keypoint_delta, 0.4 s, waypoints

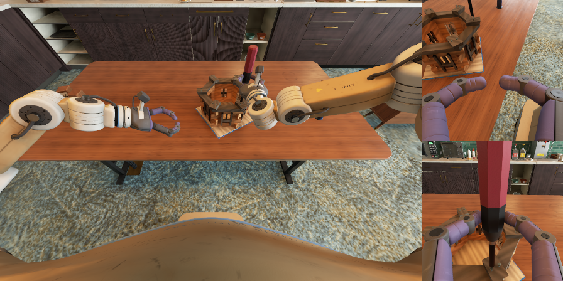R 139 310 514, -2 14 99, 100 3 1, 23, tips 0 -20 146, 0 19 146. L -112 360 329, 79 50 36, 41 0 -91, 15, tips 0 16 130, 0 -15 130. Base. Head 0 55. Camera 629, 0 82 57, 100 0 0

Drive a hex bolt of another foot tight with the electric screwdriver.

R498504499518501500488501499t500525488i500463480 L500500500i500500500 B500500500 E500500
